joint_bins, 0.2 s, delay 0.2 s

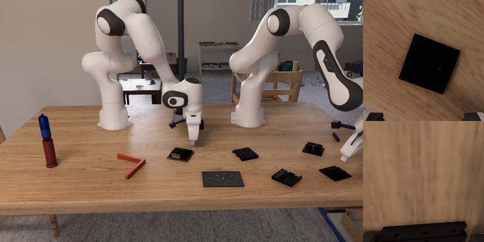R joints 17 33 36 140 -42 22 -179, 263 40 21, -10 0 -100, -100 0 10, 80. L joints -15 35 -9 100 11 64 9, 614 586 109, -25 -20 -95, -63 77 0, 69. Camera 1541 -49 631, -92 3 -38, 3 100 0

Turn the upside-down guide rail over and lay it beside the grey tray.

121 124 134 129 133 132 122 255 137 116 135 154 114 101 102 110
